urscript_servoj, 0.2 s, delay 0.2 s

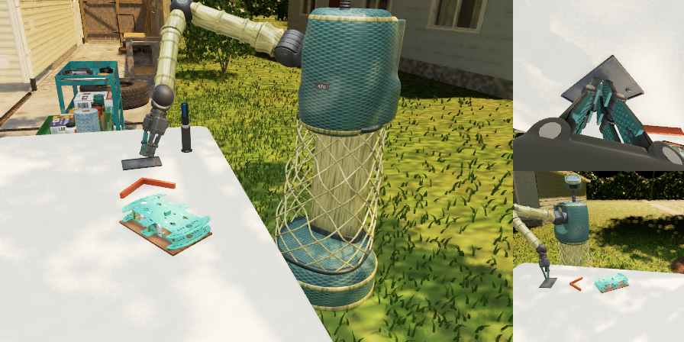R joints 139 65 7 115 64 33 -119, 663 -518 38, 42 -3 -91, 7 100 0, 6. Torso joints 628. Base. Camera 1633 641 599, -77 -50 -40, -56 83 3
servoj([2.4183, 1.1372, 0.1286, 2.0111, 1.1209, 0.5737, -2.0721])
rq_move(241)
set_torso([0.628])
set_base([0.000, 0.000, 0.0000])

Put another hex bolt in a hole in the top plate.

servoj([2.3395, 1.1545, 0.2425, 2.0340, 1.0159, 0.7628, -1.7079])
rq_move(255)
set_torso([0.630])
